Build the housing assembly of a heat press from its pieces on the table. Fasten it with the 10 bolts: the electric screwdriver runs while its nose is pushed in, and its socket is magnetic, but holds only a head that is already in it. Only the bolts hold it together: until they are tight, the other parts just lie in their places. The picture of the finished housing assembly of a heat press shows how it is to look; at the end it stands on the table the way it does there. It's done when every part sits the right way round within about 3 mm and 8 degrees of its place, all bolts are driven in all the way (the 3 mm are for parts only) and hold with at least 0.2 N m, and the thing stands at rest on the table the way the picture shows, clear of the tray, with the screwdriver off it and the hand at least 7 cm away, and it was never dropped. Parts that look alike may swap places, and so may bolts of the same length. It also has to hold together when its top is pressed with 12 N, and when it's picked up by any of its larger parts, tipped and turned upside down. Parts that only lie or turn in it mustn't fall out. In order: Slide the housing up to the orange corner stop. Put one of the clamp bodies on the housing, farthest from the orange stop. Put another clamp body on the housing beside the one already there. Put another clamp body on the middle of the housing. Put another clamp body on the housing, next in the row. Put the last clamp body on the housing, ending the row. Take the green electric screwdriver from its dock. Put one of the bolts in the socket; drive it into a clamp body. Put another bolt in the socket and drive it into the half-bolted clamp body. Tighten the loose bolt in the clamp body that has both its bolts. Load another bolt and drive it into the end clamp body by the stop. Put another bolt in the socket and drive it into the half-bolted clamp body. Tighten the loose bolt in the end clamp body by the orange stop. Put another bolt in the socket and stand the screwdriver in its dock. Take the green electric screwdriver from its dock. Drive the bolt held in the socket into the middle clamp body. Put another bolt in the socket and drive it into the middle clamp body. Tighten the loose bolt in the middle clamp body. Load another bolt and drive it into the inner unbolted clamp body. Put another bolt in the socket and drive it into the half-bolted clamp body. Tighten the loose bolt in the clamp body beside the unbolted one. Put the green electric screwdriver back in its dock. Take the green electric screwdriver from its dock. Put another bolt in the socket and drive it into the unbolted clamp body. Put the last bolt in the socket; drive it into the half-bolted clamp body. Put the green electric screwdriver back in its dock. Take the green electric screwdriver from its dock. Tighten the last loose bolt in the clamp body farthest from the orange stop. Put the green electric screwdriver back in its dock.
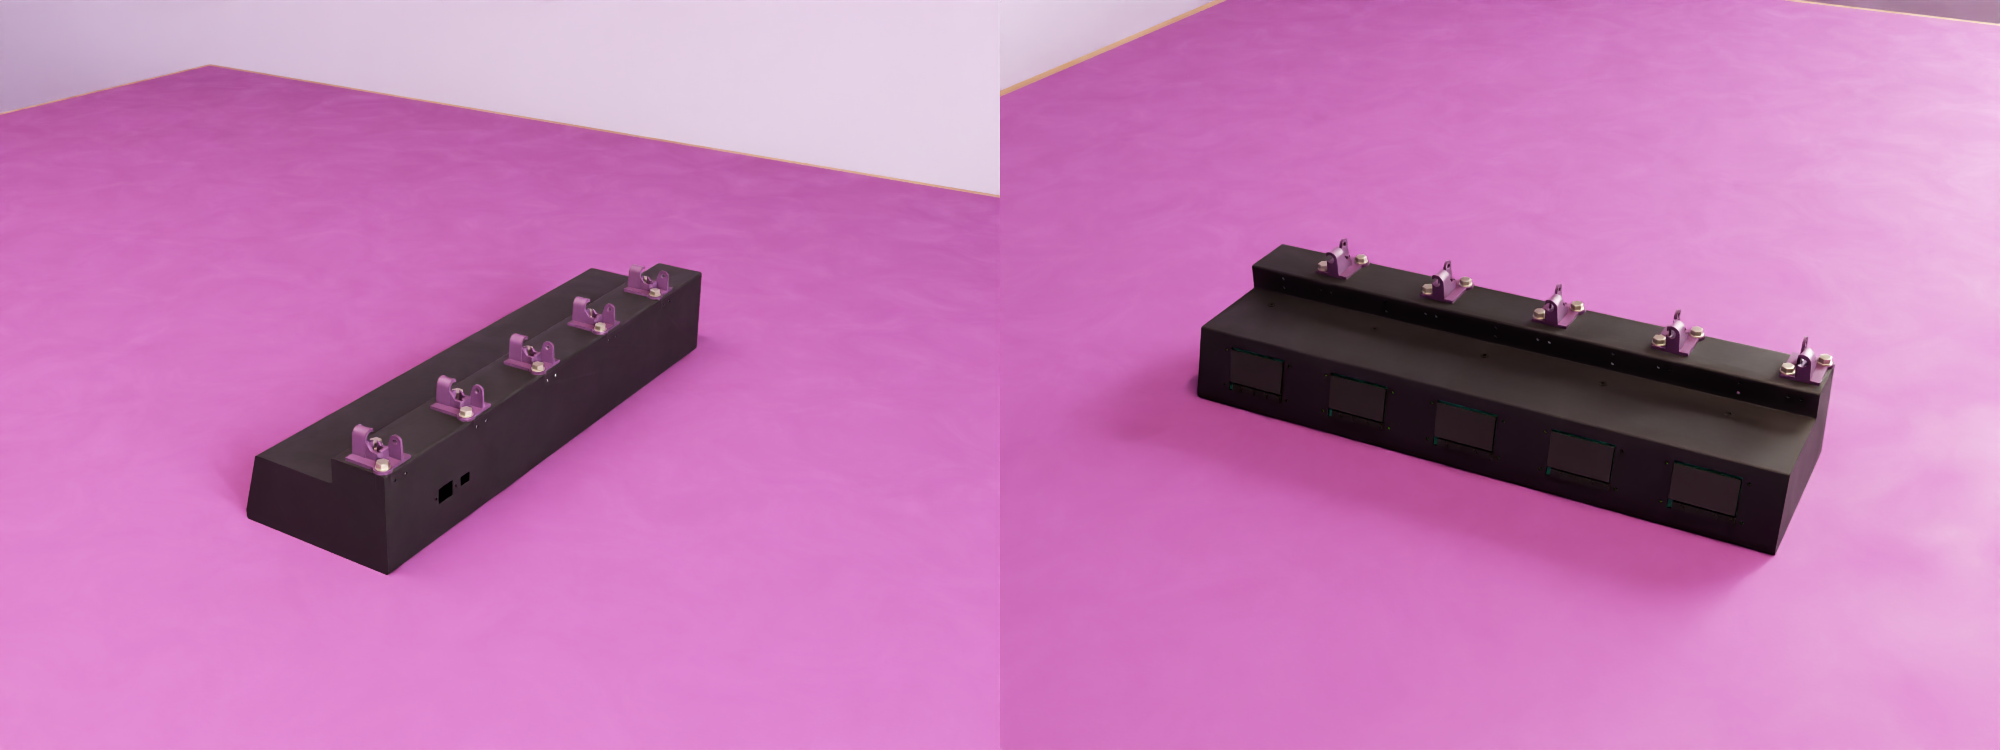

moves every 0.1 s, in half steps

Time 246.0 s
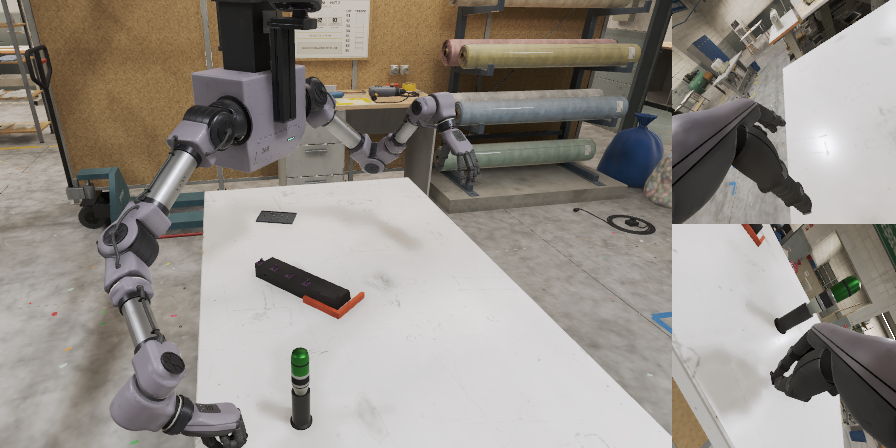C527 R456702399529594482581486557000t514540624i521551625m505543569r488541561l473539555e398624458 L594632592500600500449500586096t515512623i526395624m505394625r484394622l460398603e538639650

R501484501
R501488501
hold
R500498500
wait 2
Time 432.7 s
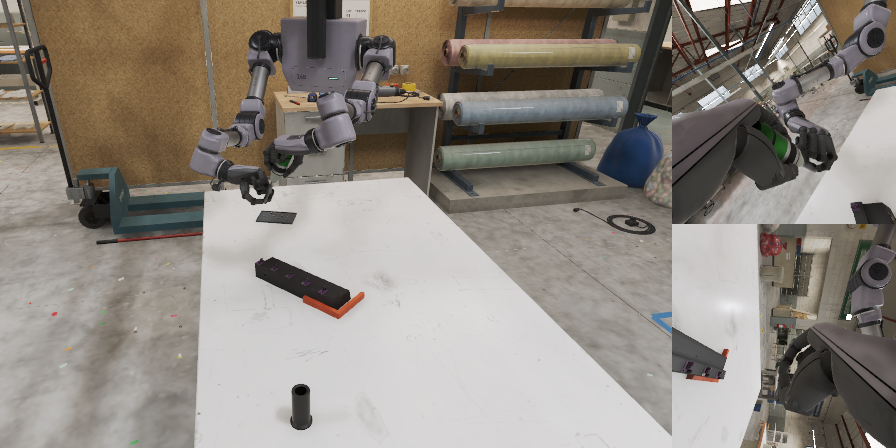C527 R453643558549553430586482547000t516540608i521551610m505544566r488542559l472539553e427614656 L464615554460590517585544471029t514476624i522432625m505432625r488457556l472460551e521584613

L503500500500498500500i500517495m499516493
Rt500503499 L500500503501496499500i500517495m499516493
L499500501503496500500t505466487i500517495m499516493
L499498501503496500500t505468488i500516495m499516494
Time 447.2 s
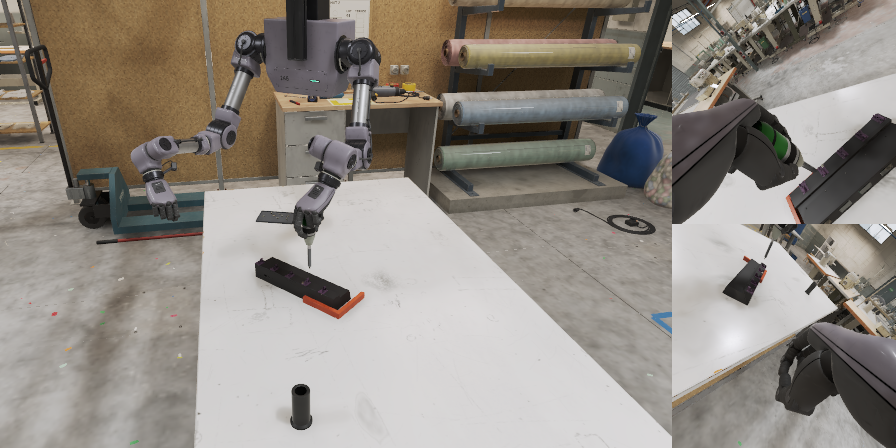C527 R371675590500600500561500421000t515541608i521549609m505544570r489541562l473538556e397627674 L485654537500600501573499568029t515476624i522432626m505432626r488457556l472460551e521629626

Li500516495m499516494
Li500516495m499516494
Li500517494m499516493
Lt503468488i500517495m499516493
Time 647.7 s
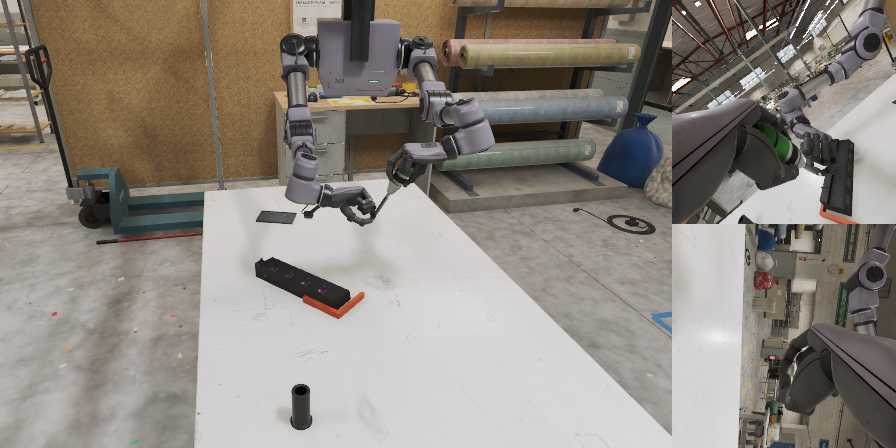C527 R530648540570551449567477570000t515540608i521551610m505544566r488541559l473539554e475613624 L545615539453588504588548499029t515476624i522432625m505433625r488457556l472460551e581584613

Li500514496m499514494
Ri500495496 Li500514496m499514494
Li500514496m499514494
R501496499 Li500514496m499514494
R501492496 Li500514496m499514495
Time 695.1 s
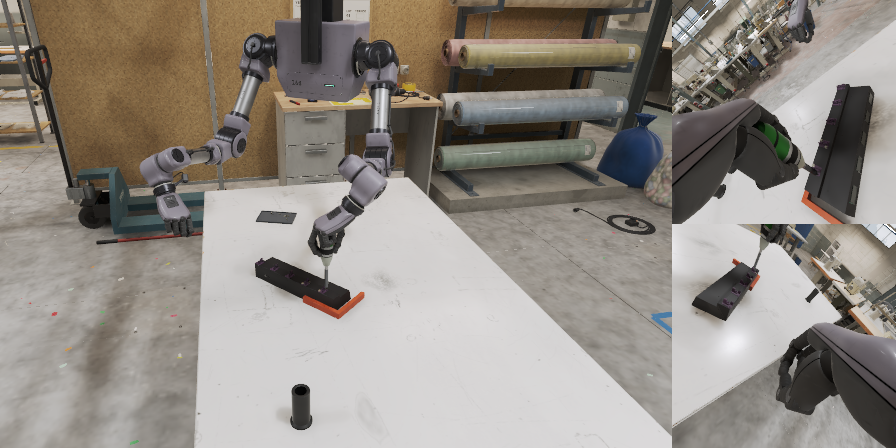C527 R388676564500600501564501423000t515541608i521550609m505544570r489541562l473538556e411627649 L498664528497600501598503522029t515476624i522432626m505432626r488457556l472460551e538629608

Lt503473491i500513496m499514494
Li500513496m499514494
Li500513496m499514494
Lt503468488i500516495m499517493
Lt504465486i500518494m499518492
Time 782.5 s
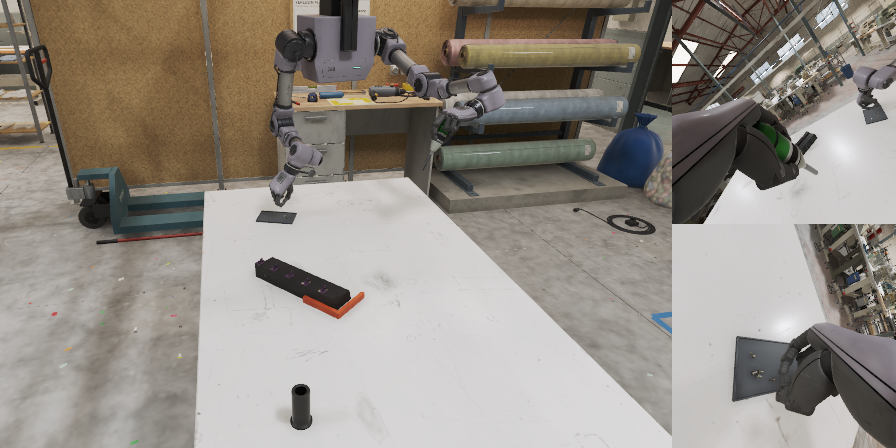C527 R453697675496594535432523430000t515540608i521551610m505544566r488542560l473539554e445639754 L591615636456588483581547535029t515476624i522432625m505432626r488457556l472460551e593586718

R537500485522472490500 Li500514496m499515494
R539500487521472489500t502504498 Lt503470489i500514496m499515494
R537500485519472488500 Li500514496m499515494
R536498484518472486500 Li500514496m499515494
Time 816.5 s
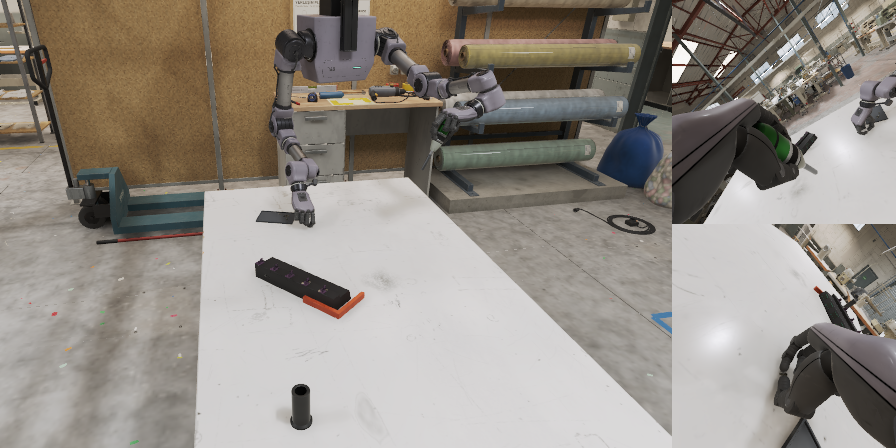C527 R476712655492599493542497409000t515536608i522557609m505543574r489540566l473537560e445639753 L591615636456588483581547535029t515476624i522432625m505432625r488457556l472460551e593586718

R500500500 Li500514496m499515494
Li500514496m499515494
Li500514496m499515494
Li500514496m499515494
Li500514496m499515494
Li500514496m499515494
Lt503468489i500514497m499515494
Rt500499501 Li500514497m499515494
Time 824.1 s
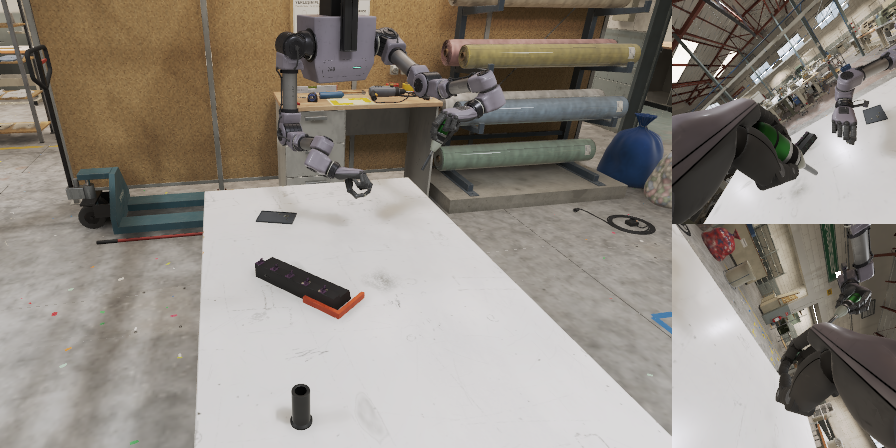C527 R533672640547575454588457518000t515540608i521551609m505544566r488542559l473539554e456641730 L591615636456588483581547535029t515476624i522432626m505432626r488457556l472460551e593586718

R551478482483468495500 Li500516495m499517493
R553480483483466495500 Lt504466487i500516495m499517493
R553480483483466495500 Lt504467488i500515496m499516493
R550478483484468497500 Li500515496m499516493
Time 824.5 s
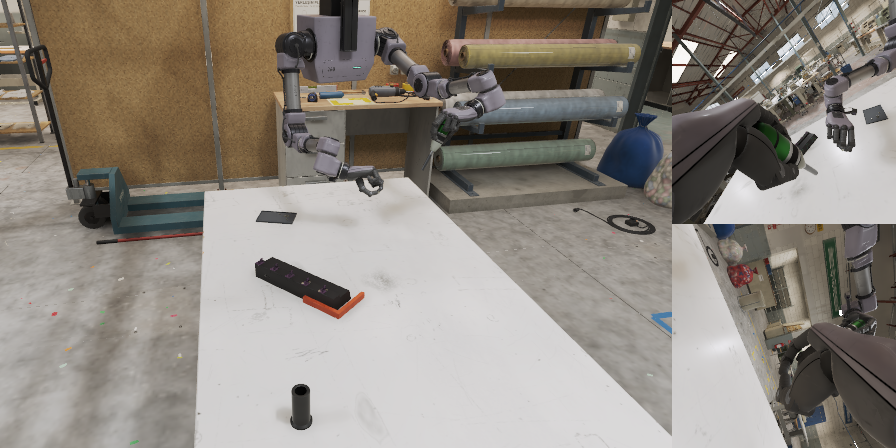C527 R545667636561567457579458545000t515540608i521551609m505544566r488542559l473539554e463639718 L591615636456588483581547535029t515476624i522432626m505432625r488457556l472460551e593586718

R553480483484468497500 Li500515496m499516493
R554482482486470495500 Li500515495m499516493
R553482480483468495500 Li500515495m499516493
R550482483483468495500 Li500515495m499516493
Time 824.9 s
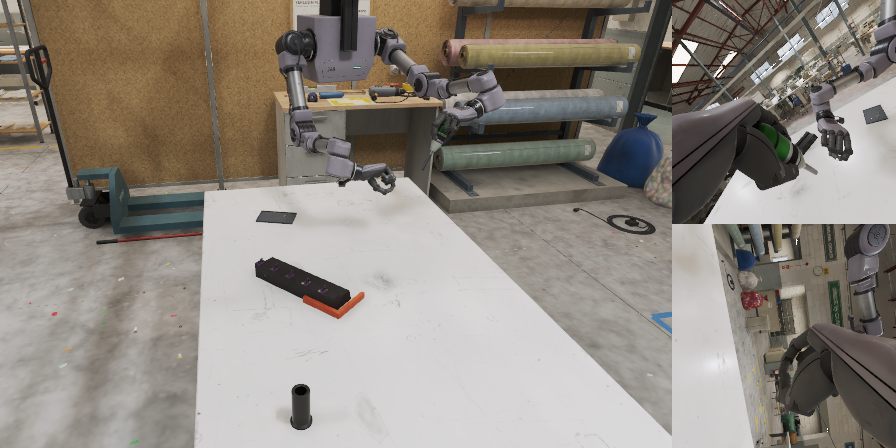C527 R557663633572560465564463567000t515540608i521551609m505544566r488542559l473539554e472634705 L591615636456588483581547535029t515476624i522432625m505432625r488457556l472460551e593586718

R549478485483468495500 Lt504466487i500515495m499516493
R549476485484468497500 Lt504464486i500516495m499517493
R549478482484468497500t501503499 Lt504463485i500517495m499518492
R549478482484470497500 Li500517495
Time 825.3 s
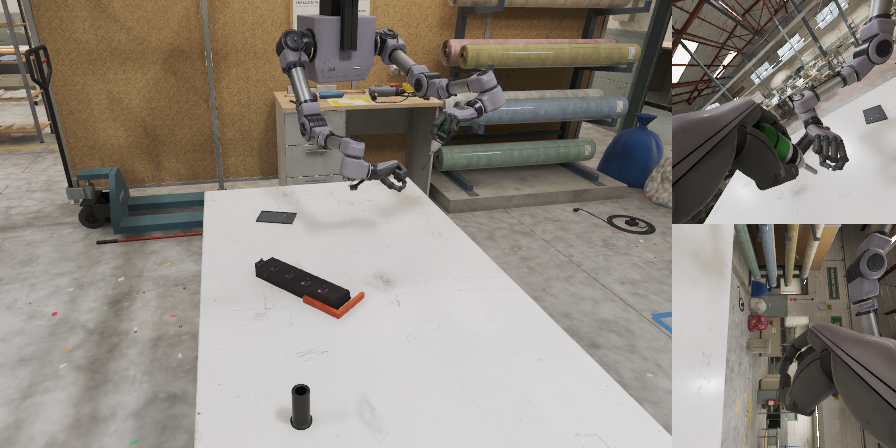C527 R568658630581553476544470585000t515540608i521551609m505544566r488542559l473539554e483624691 L591615636456588483581547535029t514476624i522432625m505432625r488457556l472460551e593586718

R543474488486476498500 Li500517495
R538472494490482499500 Lt504464486i500517495
R530470497494488500500 Lt504466487i500516496m499517493
R523468499497494500500 Lt504467488i500515496m499516493
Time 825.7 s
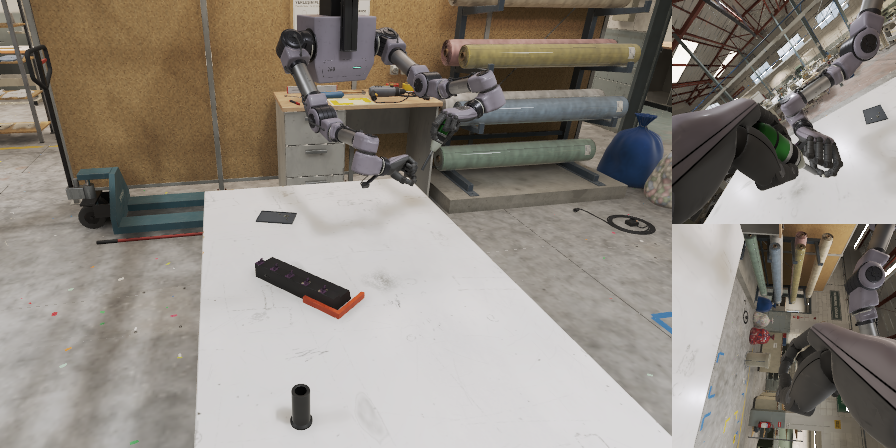C527 R576652629584551483533476591000t515540608i521551609m505544566r488542559l473539554e492613682 L591615636456588483581547535029t514476624i522432625m505432625r488457556l472460551e593586718

R514474502 Lt504468489i500514496m499516494
R509482502 Lt504470490i500513496m499515494
R504492501500500500500 Lt503472491i500513497m499514495
Li500512497m499514495
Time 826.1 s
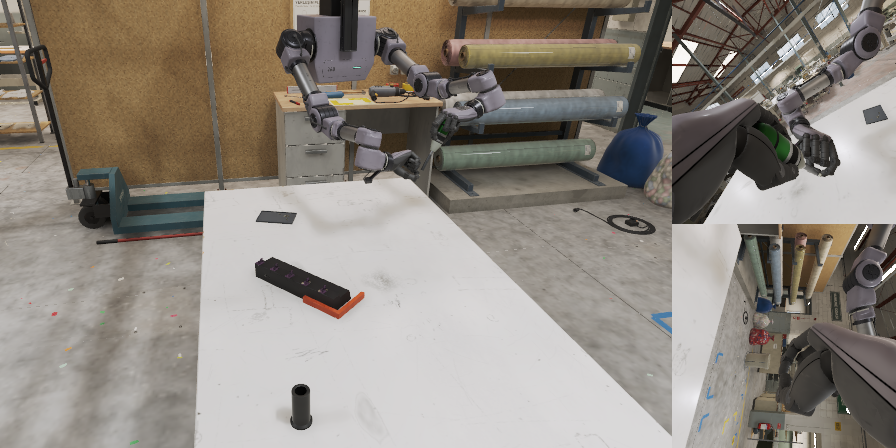C527 R577649629584551483533476592000t515540608i521551609m505544566r488542559l473539554e493612683 L591615636456588483581547535029t514476624i522432626m505432626r488457556l472460551e593586718

R500498500 Lt503473492i500512497m499513495
Lt503474492i500512497m499513495
Lt503471490i500513496m499514494
Lt504470490i500514496m499515494
Lt504467488i500515495m499516493
Lt504464486i500517495m499518492
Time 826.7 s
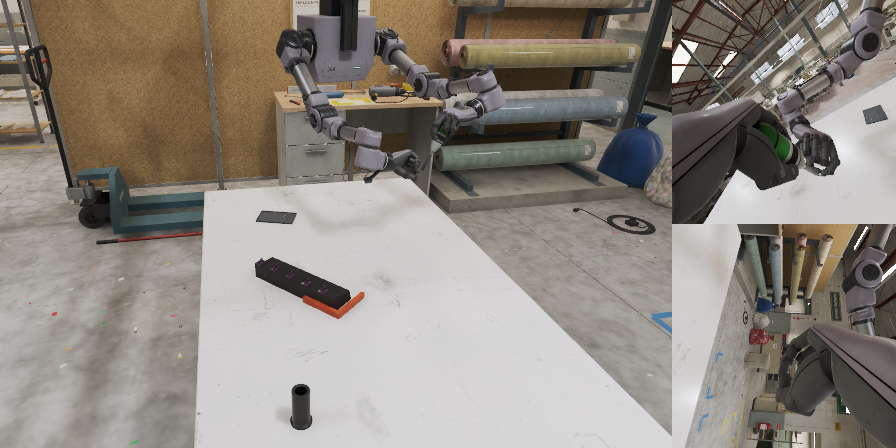C527 R577648629584551483532476592000t515540608i521551609m505544566r488542559l473539554e493613683 L591615636456588483581547535029t515476624i522432626m505432626r488457556l472460551e593586718

Li500517495
Lt505463485i500517495
Li500517494
Lt505465486i500517495m499518492
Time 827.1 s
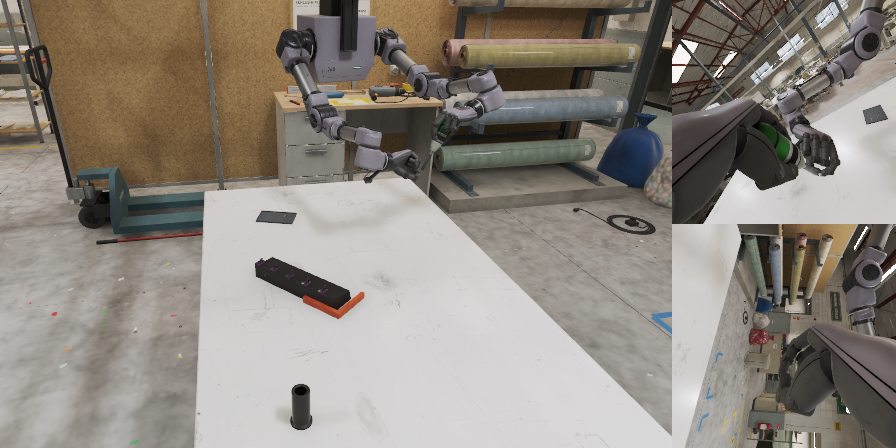C527 R577648629584551483533476592000t515540608i521551609m505544566r488542559l473539554e493613683 L591615636456588483581547535029t514476624i522432625m505432625r488457556l472460551e593586718

Lt504466487i500516495m499517493
Lt504468488i500515495m499516493
Lt504469489i500514496m499516494
Lt504470490i500514496m499515494
Lt504471490i500513496m499515494
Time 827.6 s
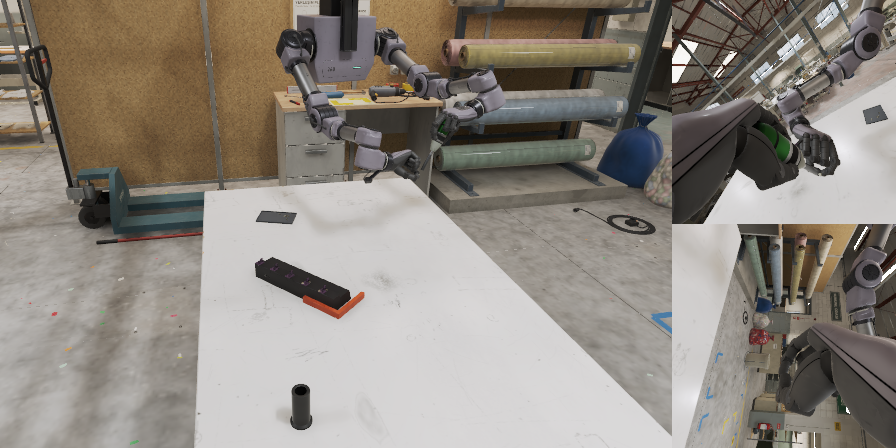C527 R577648629584551483533476592000t515540608i521551609m505544566r488542559l473539554e493613683 L591615636456588483581547535029t515476624i522432625m505432626r488457556l472460551e593586718

Li500513496m499514494
Lt503471490i500513496m499514494
Lt503470490i500514496m499515494
Lt503468489i500515496m499516494
Lt503468488i500515496m499516493
Li500515496m499516493
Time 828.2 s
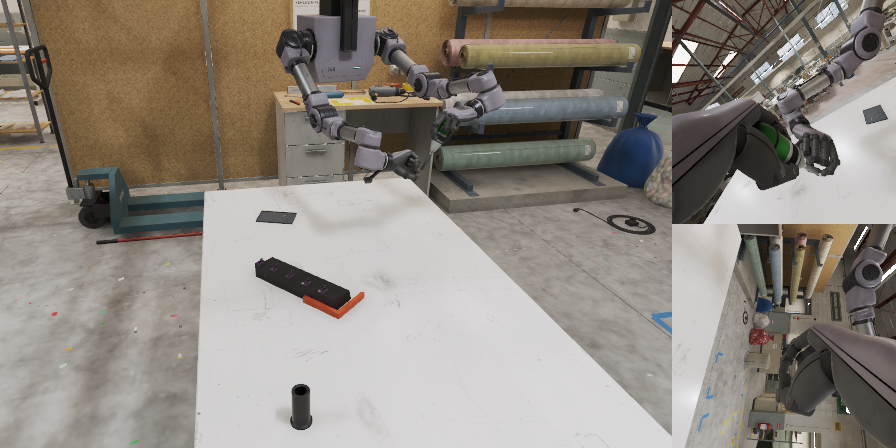C527 R577648629584551483533476592000t515540608i521551609m505544566r488542559l473539554e493613683 L591615636456588483581547535029t515476624i522432625m505432625r488457556l472460551e593586718

Lt503468489i500515496m499516494
Lt503466487i500516495m499517493
Li500516495m499517493
Lt503467488i500516496m499517493
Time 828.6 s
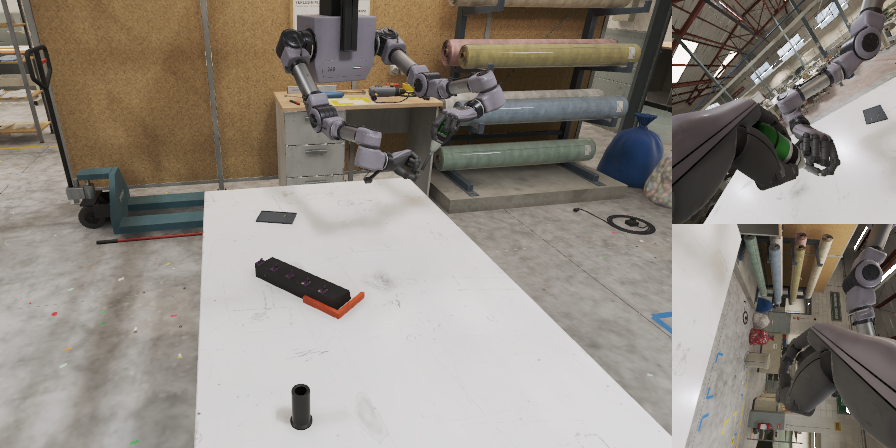C527 R577648629584551483533476592000t515540608i521551609m505544566r488542559l473539554e493613683 L591615636456588483581547535029t515476624i522432625m505432626r488457556l472460551e593586718

Lt504468488i500515496m499516493
Lt504468489i500515496m499516493
Lt504469490i500514496m499516494
Lt503470490i500514496m499515494
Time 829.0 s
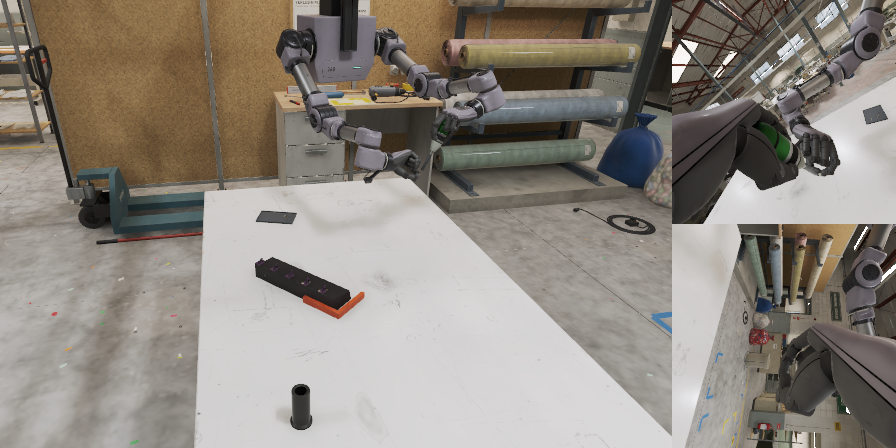C527 R577648629584551483533476592000t515540608i521551609m505544566r488542559l473539554e493613683 L591615636456588483581547535029t515476624i522432626m505432626r488457556l472460551e593586718

Lt503471490i500513496m499515494
Lt503472490i500513496m499514494
Li500513496m499514494
Lt504467488i500515496m499516493
Lt505463485i500517495m499518492
Lt505461484i500518495m499519492
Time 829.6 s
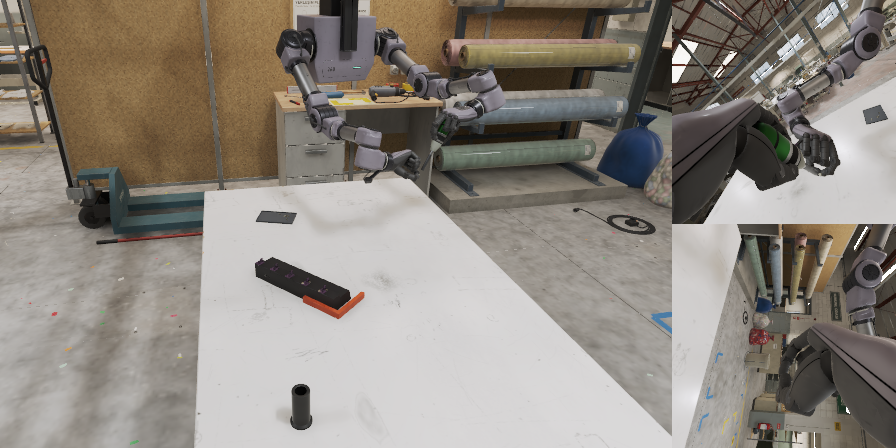C527 R577648629584551483533476592000t515540608i521551609m505544566r488542559l473539554e493613683 L591615636456588483581547535029t515476624i522432625m505432625r488457556l472460551e593586718

Li500518495
Lt505462485i500518495
Lt504465487i500517495m499518493
Lt504467488i500515495m499516493
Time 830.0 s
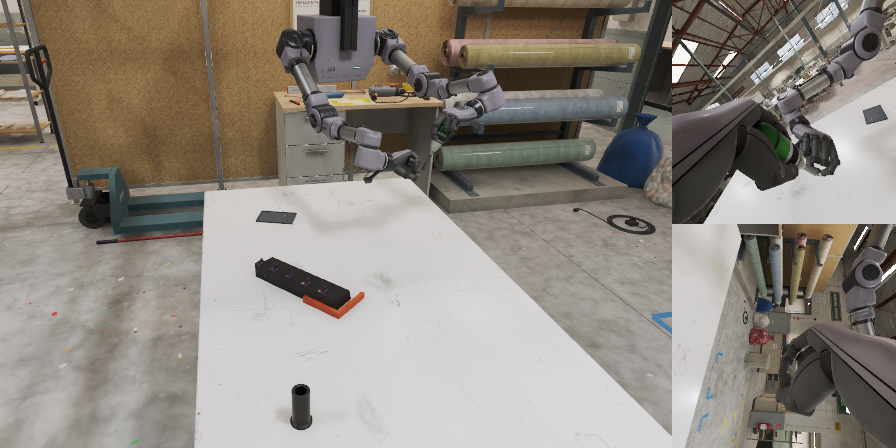C527 R577648629584551483533476592000t515540608i521551609m505544566r488542559l473539554e493613683 L591615636456588483581547535029t514476624i522432626m505432626r488457556l472460551e593586718

Lt504470490i500513496m499515494
Lt503473492i500512497m499513495
Lt503474492i500511497m499513495
Li500511497m499512495
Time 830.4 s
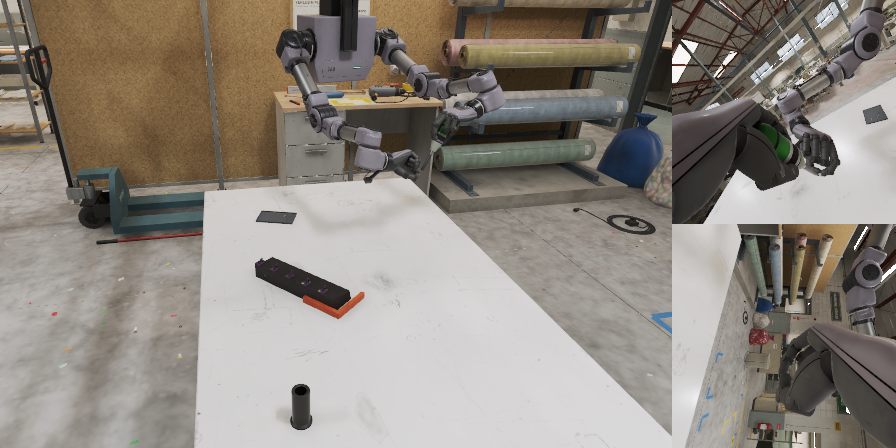C527 R577648629584551483533476592000t515540608i521551609m505544566r488542559l473539554e493613683 L591615636456588483581547535030t515477624i522432626m505432625r488457556l472460551e593586718

Li500511497m499513495
Lt504468489i500514496m499515494
Lt504465487i500516495m499517493
Lt505463486i500517495m499518492
Li500517495
Li500517495
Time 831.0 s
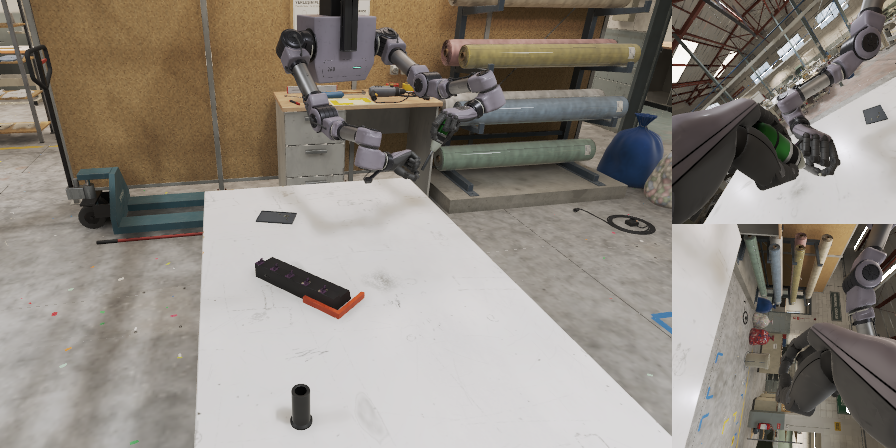C527 R577648629584551483533476592000t515540608i521551609m505544566r488542559l473539554e493613683 L591615636456588483581547535029t515476624i522432625m505432625r488457556l472460551e593586718

Lt504464486i500516495
Lt504466487i500516495m499517493
Lt504468488i500515495m499516493
Lt504469489i500514496m499515494
Lt504468489i500514496m499515494
Lt504467488i500515496m499516493
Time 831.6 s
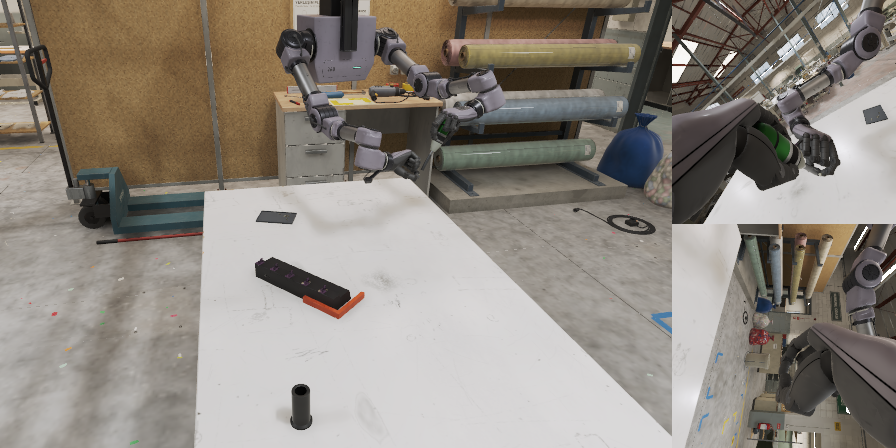C527 R577648629584551483533476592000t515540608i521551609m505544566r488542559l473539554e493613683 L591615636456588483581547535029t515476624i522432625m505432625r488457556l472460551e593586718

Rt502503499 Li500515496m499516493
Li500515495m499516493
Li500515495m499516493
Li500515495m499516493
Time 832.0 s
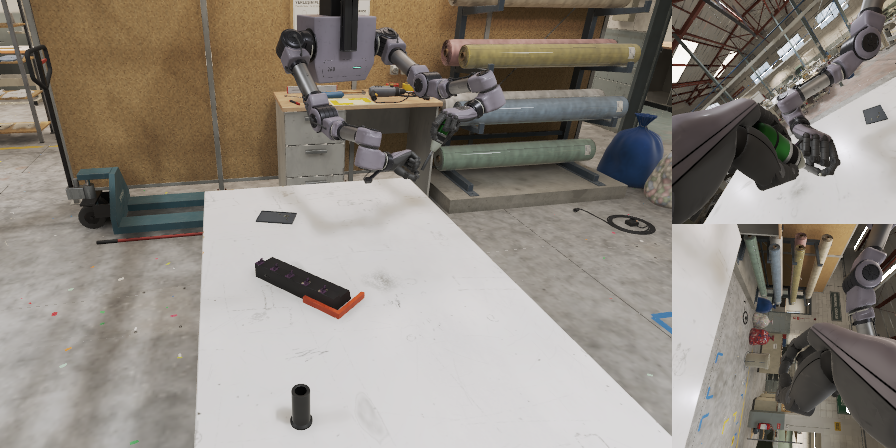C527 R577648629584551483533476592000t515540608i521551609m505544566r488542559l473539554e493613683 L591615636456588483581547535029t515476624i522432625m505432625r488457556l472460551e593586718

Ri500496498 Lt504466487i500515495m499516493
Lt504465487i500516496m499517493
Lt505464486i500516495
Li500517495
Lt504466487i500516495m499517493
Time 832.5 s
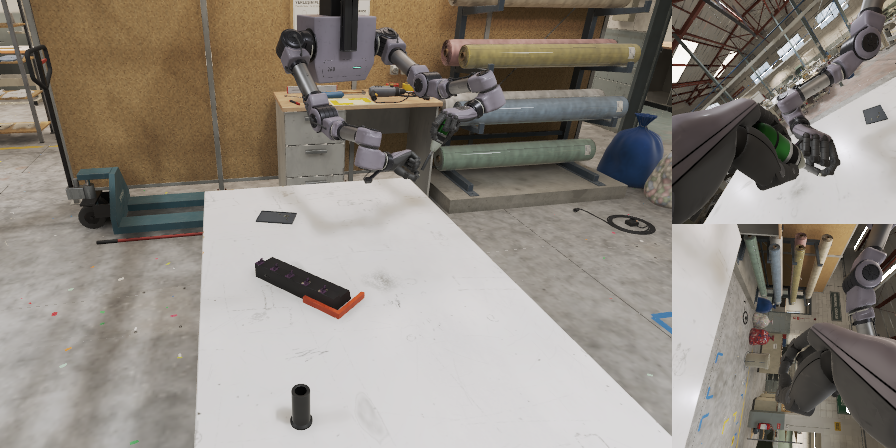C527 R577648629584551483533476592000t515540608i521551609m505544566r488542559l473539554e493613683 L591615636456588483581547535029t515476624i522432625m505432625r488457556l472460551e593586718

Lt504467488i500515495m499516493
Lt504468489i500515496m499516494
Lt504466488i500515496
Lt504468489i500515496m499516494
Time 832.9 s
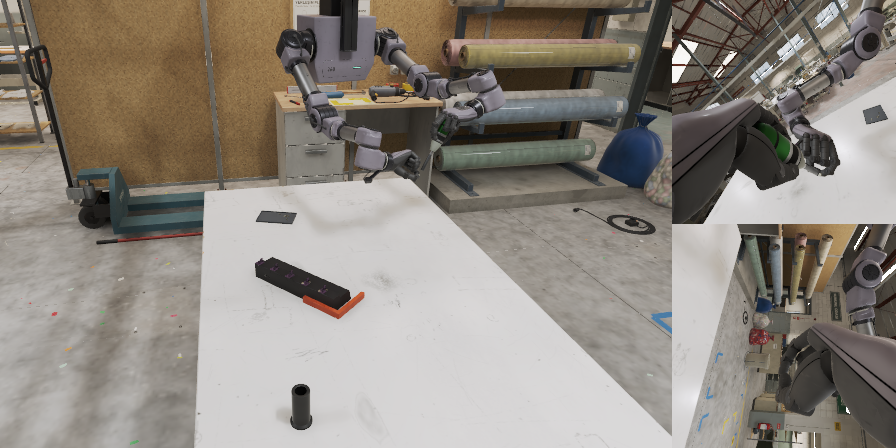C527 R577648629584551483533476592000t515540608i521551609m505544566r488542559l473539554e493613683 L591615636456588483581547535029t515476624i522432625m505432626r488457556l472460551e593586718

Lt503469489i500515496m499515494
Lt503471490i500514496m499515494
R503496497 Li500513496m499514494
R504492496 Lt503472491i500513496m499514494
R504488496 Li500513496m499514494
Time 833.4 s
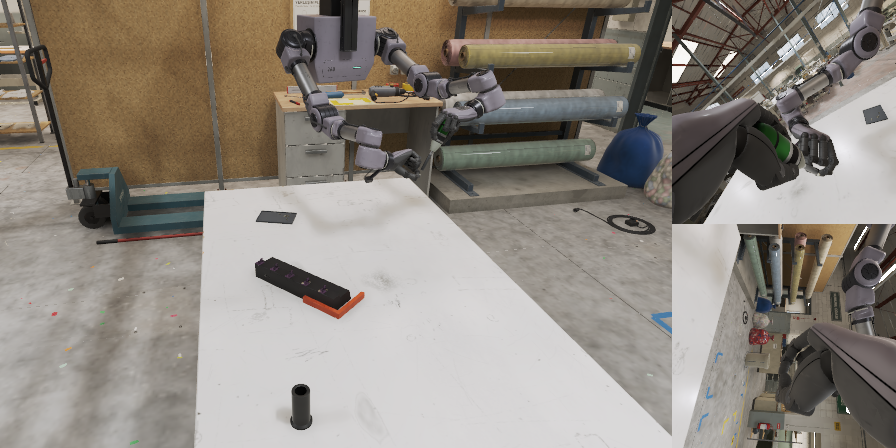C527 R578647629584551483533476592000t515540608i521551609m505544566r488542559l473539554e493612682 L591615636456588483581547535029t515476624i522432625m505432625r488457556l472460551e593586718

R503488497 Lt503471490i500513496m499514494
R503488497 Lt503470490i500513496m499514494
R504492498 Lt503469489i500513496m499515494
R504492501 Lt504465487i500516496m499517493
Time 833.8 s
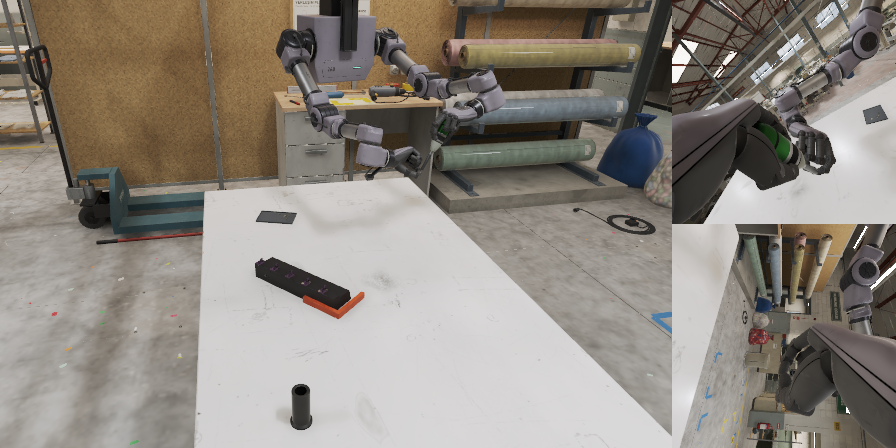C527 R578645628584551483533476592000t515540608i521551609m505544566r488542559l473539554e494611682 L591615636456588483581547535029t515476624i522432625m505432625r488457556l472460551e593586718

Lt504464486i500517495
R501498501 Li500517495m499518492
R501498501 Li500517495
R503498503 Lt504465487i500516495m499517493
